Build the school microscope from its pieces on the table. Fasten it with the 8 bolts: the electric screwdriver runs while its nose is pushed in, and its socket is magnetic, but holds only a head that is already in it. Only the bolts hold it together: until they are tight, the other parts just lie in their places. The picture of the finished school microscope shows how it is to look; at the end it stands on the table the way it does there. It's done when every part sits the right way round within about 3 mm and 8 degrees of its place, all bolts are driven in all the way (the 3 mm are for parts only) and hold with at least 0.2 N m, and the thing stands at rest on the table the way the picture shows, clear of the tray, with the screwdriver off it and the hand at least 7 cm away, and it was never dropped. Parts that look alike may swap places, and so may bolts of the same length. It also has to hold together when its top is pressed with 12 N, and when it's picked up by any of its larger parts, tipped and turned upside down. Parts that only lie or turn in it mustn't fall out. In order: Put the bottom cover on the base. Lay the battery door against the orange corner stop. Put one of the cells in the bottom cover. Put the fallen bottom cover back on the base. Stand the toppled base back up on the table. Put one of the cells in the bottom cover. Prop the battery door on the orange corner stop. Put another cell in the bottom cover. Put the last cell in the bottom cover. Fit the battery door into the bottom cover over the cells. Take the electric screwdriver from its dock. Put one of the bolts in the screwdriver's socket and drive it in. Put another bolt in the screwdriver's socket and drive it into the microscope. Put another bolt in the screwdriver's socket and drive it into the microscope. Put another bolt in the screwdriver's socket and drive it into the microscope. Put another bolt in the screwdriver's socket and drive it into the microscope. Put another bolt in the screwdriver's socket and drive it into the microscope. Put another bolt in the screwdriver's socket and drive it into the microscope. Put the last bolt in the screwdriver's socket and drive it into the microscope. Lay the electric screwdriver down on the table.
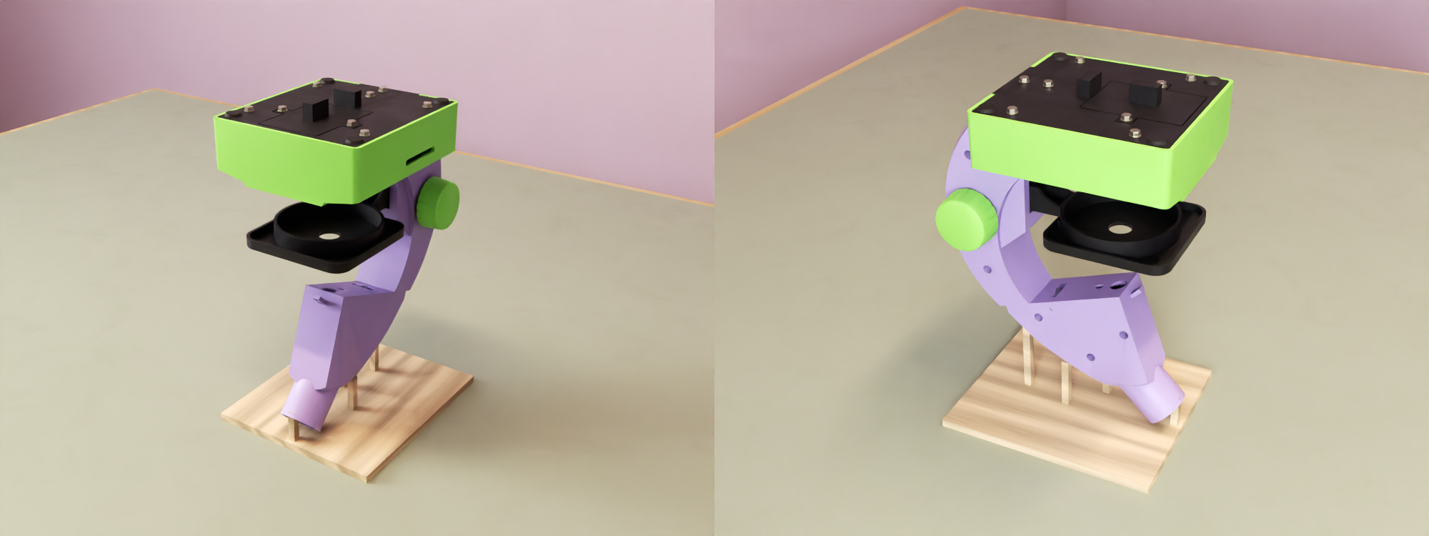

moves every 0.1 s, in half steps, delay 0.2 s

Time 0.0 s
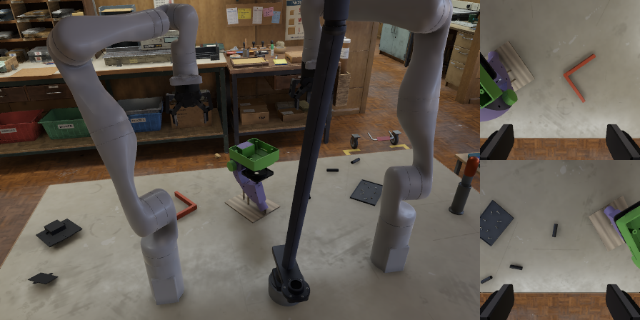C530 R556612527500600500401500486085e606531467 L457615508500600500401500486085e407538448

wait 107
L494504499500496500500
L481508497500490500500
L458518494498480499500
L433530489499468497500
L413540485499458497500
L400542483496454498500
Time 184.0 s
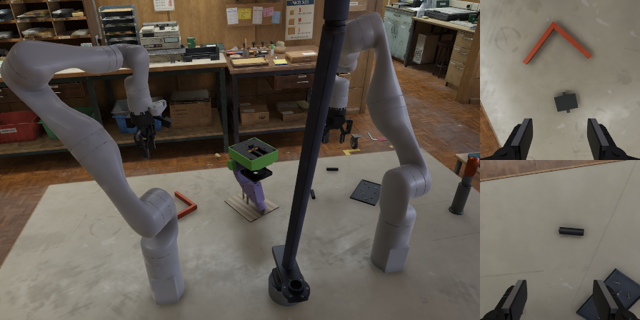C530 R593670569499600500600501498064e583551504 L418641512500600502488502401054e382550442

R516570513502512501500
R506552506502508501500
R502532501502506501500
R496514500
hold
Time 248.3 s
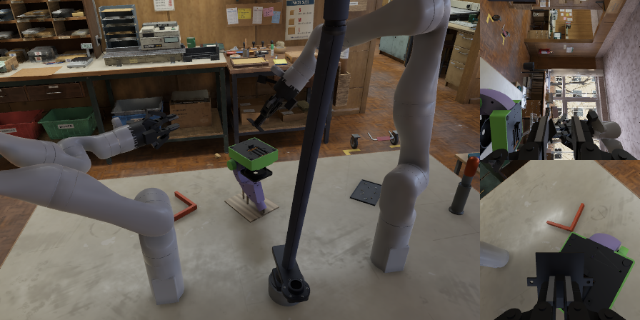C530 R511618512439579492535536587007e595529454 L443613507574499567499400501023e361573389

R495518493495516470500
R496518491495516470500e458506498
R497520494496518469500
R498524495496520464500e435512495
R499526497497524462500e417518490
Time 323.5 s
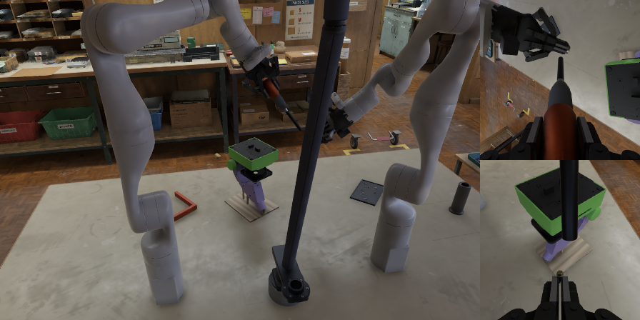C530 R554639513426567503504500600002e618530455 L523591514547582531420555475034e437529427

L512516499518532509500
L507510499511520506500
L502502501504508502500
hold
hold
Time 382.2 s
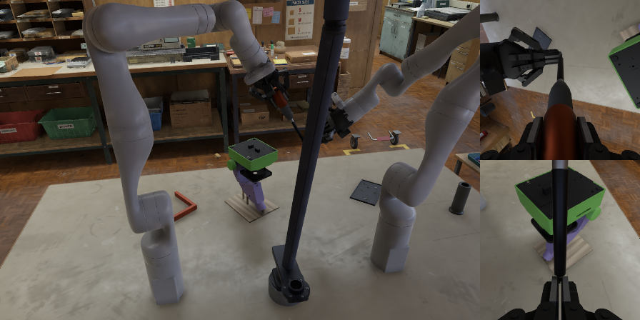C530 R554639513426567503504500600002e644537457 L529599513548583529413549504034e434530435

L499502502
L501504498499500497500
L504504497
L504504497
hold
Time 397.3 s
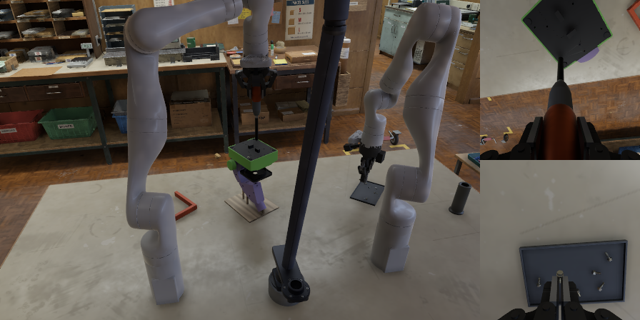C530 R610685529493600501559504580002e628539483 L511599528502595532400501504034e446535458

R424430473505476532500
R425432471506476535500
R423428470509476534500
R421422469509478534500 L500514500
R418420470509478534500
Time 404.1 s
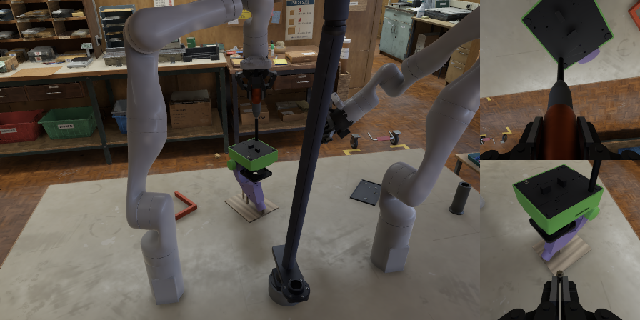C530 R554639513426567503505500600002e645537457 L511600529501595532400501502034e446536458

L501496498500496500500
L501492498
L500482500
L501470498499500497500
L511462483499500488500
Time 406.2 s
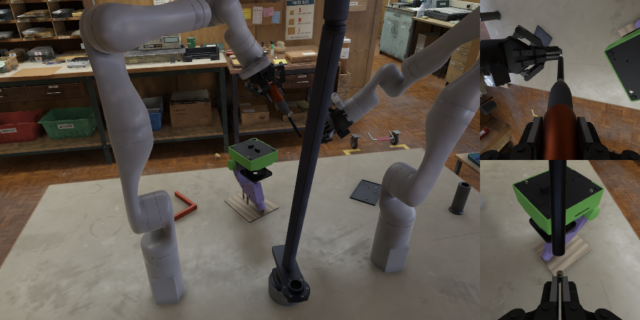C530 R554639513426567503505500600002e645537457 L525595514549582530414550504034e435529430

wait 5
L500498500501500498500
hold
hold
hold
hold
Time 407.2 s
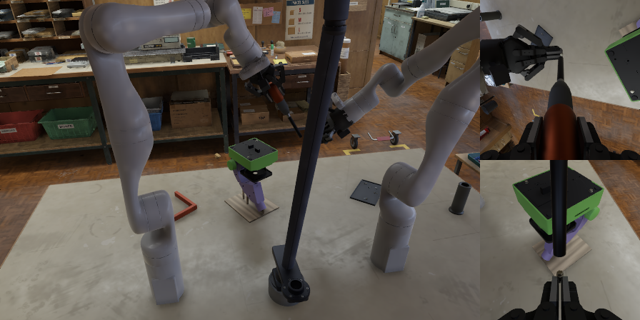C530 R554639513426567503505500600002e645537457 L525595514549582530414551504034e435529430

hold
L503504499
L507510499
L510516498
L512518499
L512516499
R500498500 L506510501
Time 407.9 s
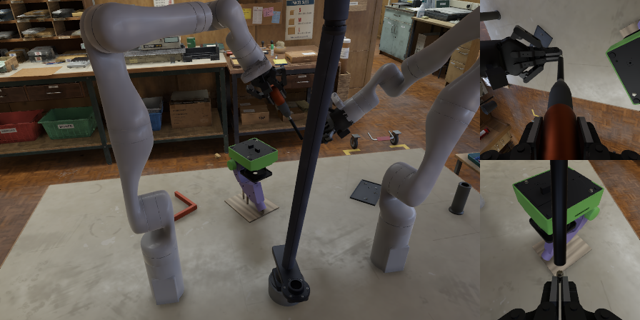C530 R554639513426567503505500600002e645537457 L527598514549582530414551504034e435529432

L504504502
hold
L500502500
hold
L498502499
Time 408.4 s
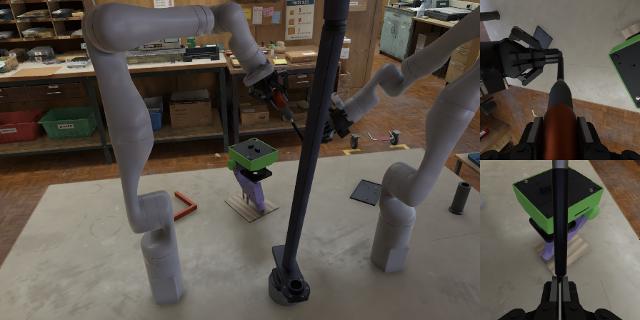C530 R554639513426567503505500600002e645537457 L528600514549582530414551504034e434529433

L499502497
L502502496
R500498500 L504500497
L504500500
L505500503
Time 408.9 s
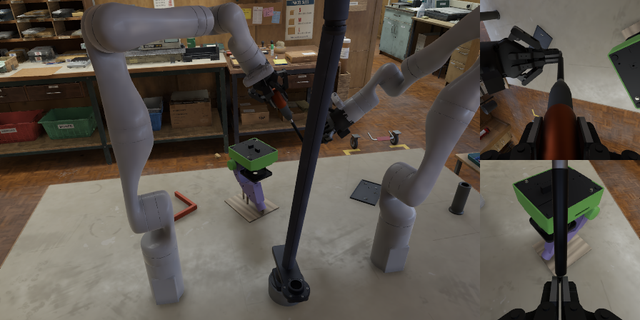C530 R554639513426567503505500600002e645537457 L528600514549582531414551504034e435529432

L503502504
hold
L502504501
L503506499
hold
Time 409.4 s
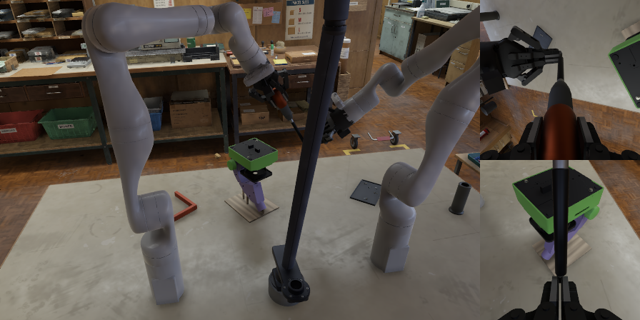C530 R554639513426567504505500600002e645537456 L528600514549582530414550504034e434529433

hold
hold
hold
hold
L503504499
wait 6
L501500498
L498498499
L498496499
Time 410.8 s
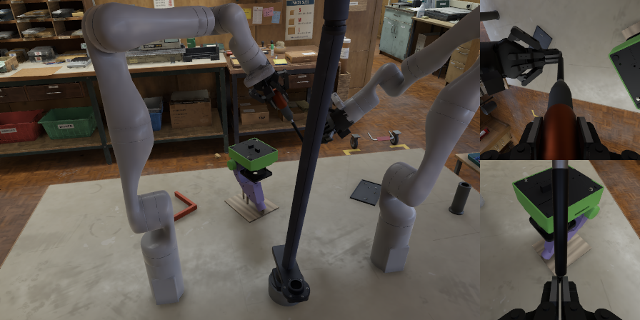C530 R554639513426567503505500600002e645537456 L528600514549582530414551504034e435529433

L500500500
hold
L500502500
hold
L499502497
L502500496
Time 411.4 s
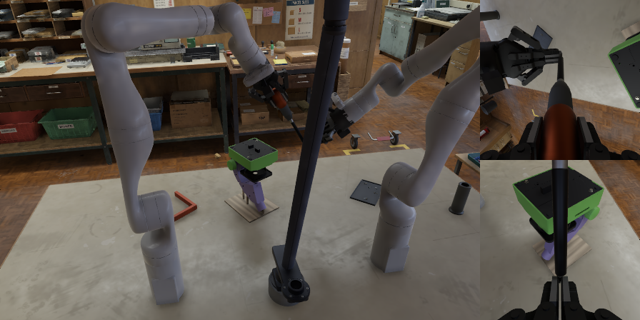C530 R554639513426567503505500600002e645537457 L528600514549581530414551504034e434529432

hold
L504500502
hold
L503502504
hold
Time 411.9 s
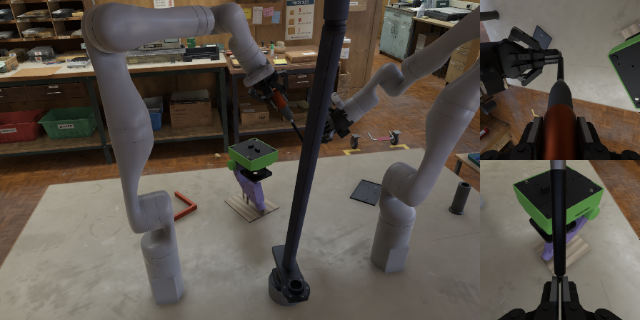C530 R554639513426567503505500600002e645537457 L528600513549582530414550504034e435529432

L501502503
L500504500
hold
L503502499
L503502499
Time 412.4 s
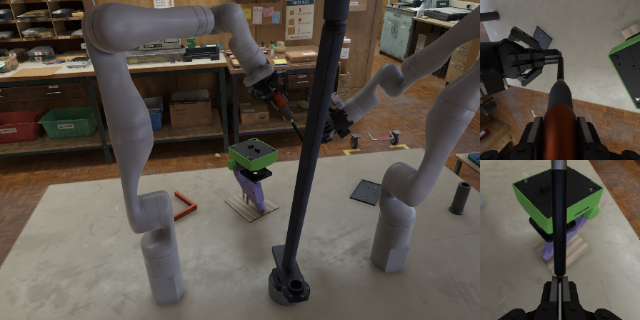C530 R554639513426567504505500600002e645537457 L528600514550582530414551504034e434529433

hold
hold
hold
hold
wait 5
L502504501
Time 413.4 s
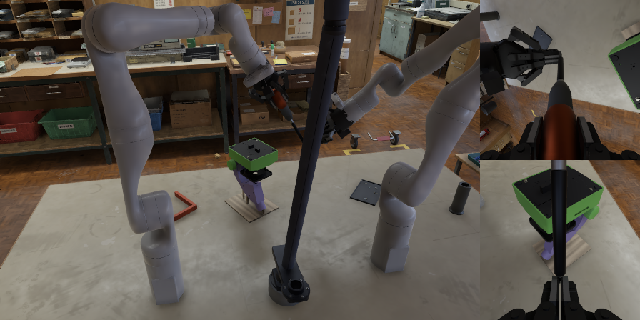C530 R554639513426567504505500600002e645537457 L528600514549582530414551504034e434529433

L504506500
L504508500
L505510498
L505510498
hold
L503502499
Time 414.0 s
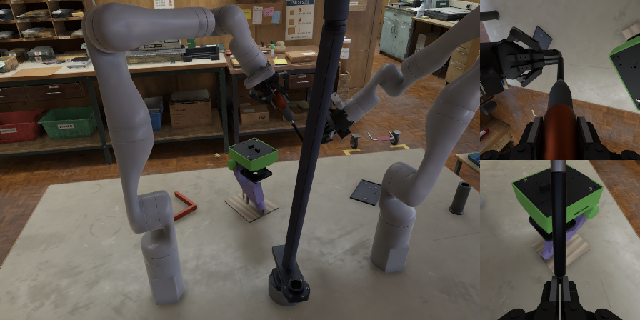C530 R554639513426567503505500600002e645537457 L529601514549582531414551504034e435529433

L500498500
L500496500
L504494500
hold
hold
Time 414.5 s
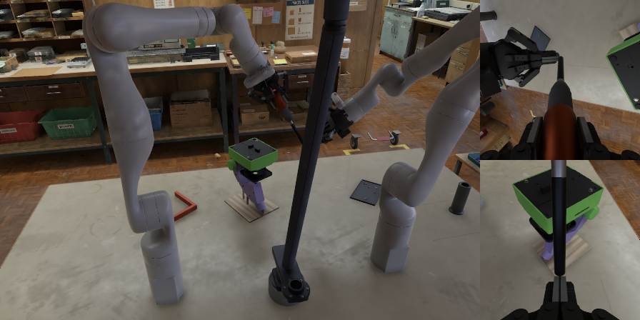C530 R554639513426567503505500600000e645537456 L528601514548582530413549504034e435529433

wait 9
R498500499500498500514
R498500499500498500505
hold
hold
R500502500
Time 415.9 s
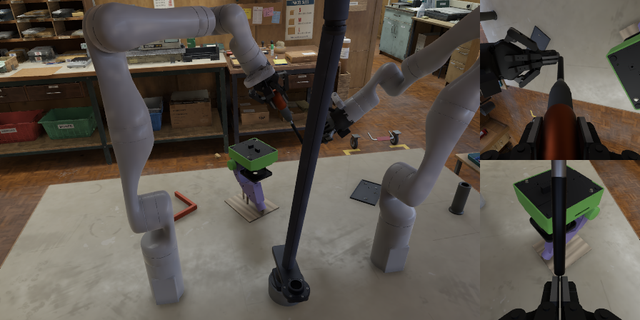C530 R554639513426567503504500600016e645537457 L529601513549582530414550504034e434529433

hold
R502500501
R512496499 L493490501498500499500
R523492499498502499503 L486480501
R538496497490510497500 L467468503502500505500
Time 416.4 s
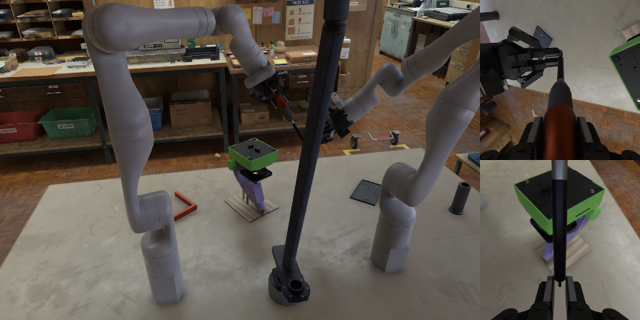C530 R554639513426567503504500600011e645537456 L529601514549582530414551504034e434529433

R547504500478520495500 L449458502502500513500
R546514504468530492500 L426460504501500523500
R536522505462538491495e450484501 L410468504501500532500
R529526504461540488500 L401474504503500538500
R528524506461540488500 L399476503503498538500
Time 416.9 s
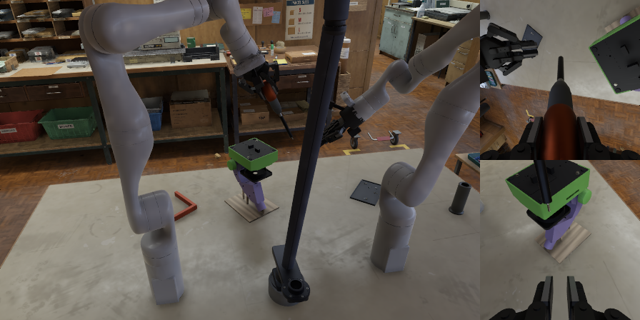C530 R565640513429571503522517596014e638534452 L515592514539587531408540504034e436529427

R528524506463540489500 L412488503501498537500
R528524506465540488500e463492510 L427504504501500537500
R528526506468542488500e450490510 L453518502500500530500
R528528506468542488500e450490512 L479524500500500518500
R529528504468544488500e458494514 L496520498499500511500
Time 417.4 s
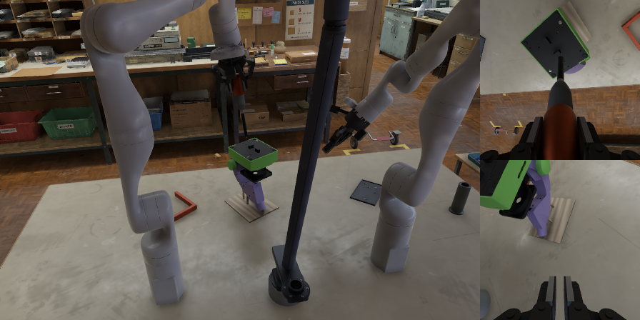C530 R572647515438578503557543569008e628532455 L493589515509594532400508505034e436529430

R531526505470544489500e466496513
R531526505470544489500e470498514
R531526505471546487500e471498516
R531526505473546488500e472498515
R529526504473546488500e474500515
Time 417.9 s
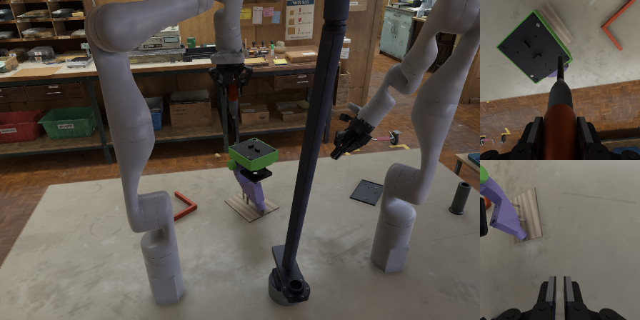C530 R580654516447585502582551525008e619531459 L491592515503595532400501505034e436529433

R529526504473548488500e473500517
R529526504475548487500e473500517
R529528504477548488500e472502519
R529528504477548488500
R529528504480548487500e473504522
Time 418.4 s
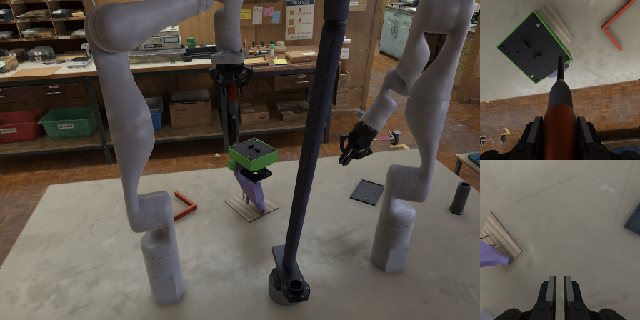C530 R589661517457590502587542474008e613531465 L491592515503595532400501505034e436529433

R528526506482548488500e465504522
R528526503482548488500
R529526504482548488500
R529526504483550489500
R531526505484552487500
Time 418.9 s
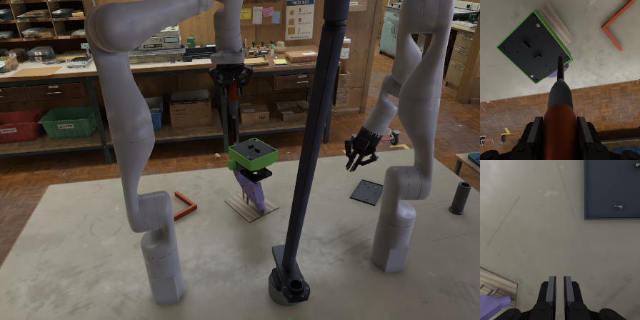C530 R596669519467594501568525431008e607532471 L491592515503595532400501505034e436529433

R531526505484552487500
R531526505486552488500
R529526504489552487500
R526528502489552487500
R523530503489552487500
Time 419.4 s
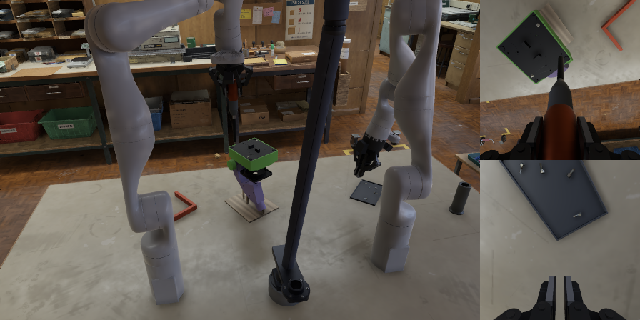C530 R605676520478598501528507404008e603534477 L491592515503595532400501505034e436529433

R520530504491554486500
R518532505493554487500
R514532503495554488500
R511534501495554488500
R507536499496554486500
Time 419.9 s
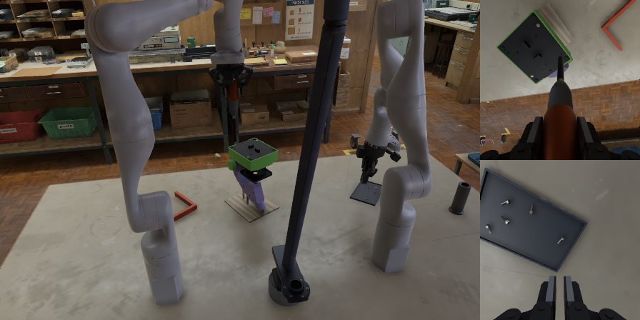C530 R611684521489599500478498402008e596538486 L491592515503595532400501505034e436529433

R504534500498546487500
R503528499498536490500
R501518498500524496500
R500508500501512498500
hold
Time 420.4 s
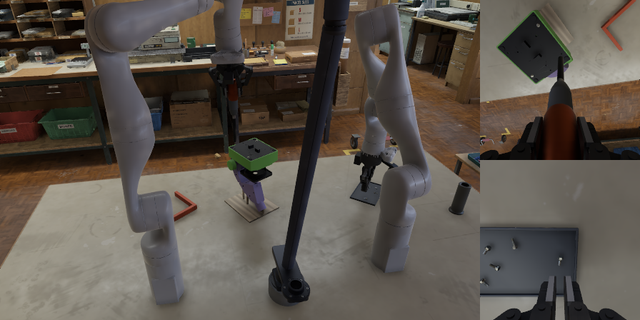C530 R612693521499600500440499420008e587544494 L491592515503595532400501505034e436529433

hold
hold
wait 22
R498506499500502500500 L500506500
R498518499500506500500 L497518501
R501528498500510500500 L497522501
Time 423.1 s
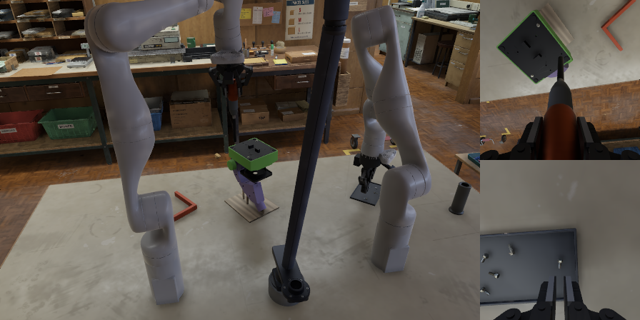C530 R612693521500600500437500422008e587544494 L491592515503595532400501505034e436529433

R503534499500510500500 L497518501
R500528500500508500500 L500510500
R500520500 L499504502
R499508502
R500504500500500500492 L498498499
